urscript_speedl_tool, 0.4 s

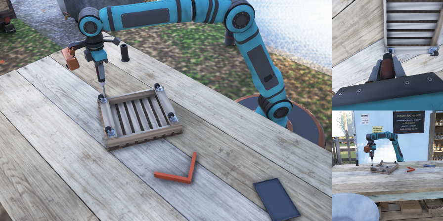R -279 692 977, -1 100 0, 51 0 -86, 30. Base. Camera 889, -1 68 73, 100 1 0

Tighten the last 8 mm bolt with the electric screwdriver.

speedl(in_tool([-0.001, 0.000, 0.002, 0.00, 0.00, 0.00]), a=5)
rq_move(255)
set_base([0.000, 0.000, 0.000])
